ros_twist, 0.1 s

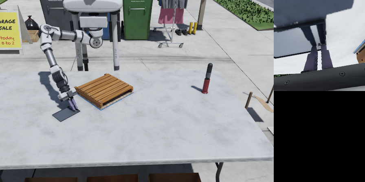R 757 -104 782, 39 42 -82, -74 68 0, 10. Base. Camera 2018 202 1727, -84 6 -54, 6 100 2

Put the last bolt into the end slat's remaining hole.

twist: {linear: {x: 0.003, y: -0.006, z: -0.012}, angular: {x: 0.00, y: 0.00, z: 0.00}}
gripper: {position: 0.010}
cmd_vel: {linear: {x: 0.000, y: 0.000}, angular: {z: 0.00}}
